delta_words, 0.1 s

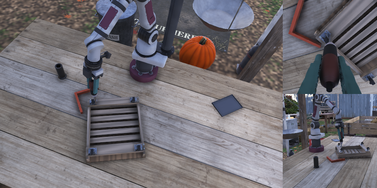R -165 788 548, -13 98 -13, 72 0 -69, 30. Camera 986, 6 83 56, 100 -7 0

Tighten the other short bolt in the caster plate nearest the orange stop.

R down 3 away 1 tipaway 0 close 30
